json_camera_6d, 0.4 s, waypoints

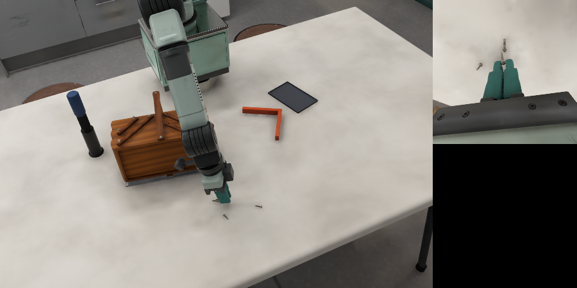R 23 143 1118, 28 69 66, 9 -71 70, 6. Camera 920, -8 -71 -70
{"arm": {"position": [0.023, 0.143, 1.118], "rotation": [-0.956, 0.134, 0.260, 0.091, -0.708, 0.700], "gripper": 0.006}}

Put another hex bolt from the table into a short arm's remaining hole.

{"arm": {"position": [0.061, 0.113, 1.116], "rotation": [-0.896, 0.442, -0.048, -0.353, -0.643, 0.680], "gripper": 0.000}}
